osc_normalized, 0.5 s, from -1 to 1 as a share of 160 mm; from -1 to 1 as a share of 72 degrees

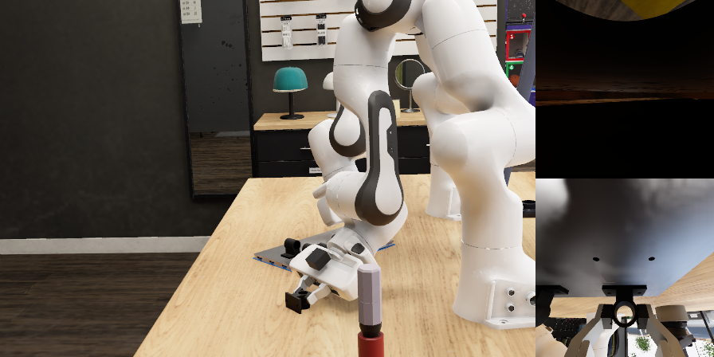R 300 -56 44, -38 34 -86, -68 -73 2, 25. L 417 338 25, 67 54 -52, -63 78 0, 25. Camera 285 1829 600, 13 -97 -22, -99 -12 -5

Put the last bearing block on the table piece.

[0.006, -0.001, 0.027, 0.000, 0.000, 0.000, -0.10, -0.002, 0.001, 0.025, 0.000, 0.000, 0.000, 1.00]
